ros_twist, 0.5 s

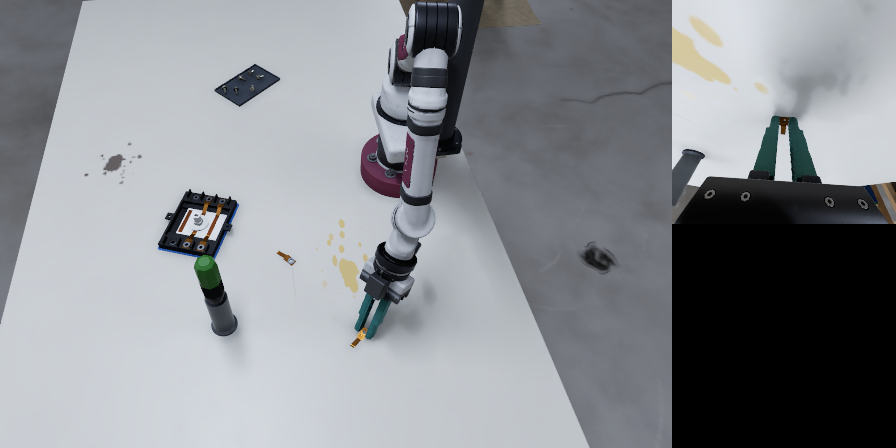R 148 390 774, 32 27 -91, -65 76 0, 13. Camera 275 837 1661, -10 -61 -78, -99 15 1

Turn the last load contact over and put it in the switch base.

twist: {linear: {x: 0.004, y: 0.001, z: 0.022}, angular: {x: -0.01, y: -0.04, z: 0.02}}
gripper: {position: 0.000}
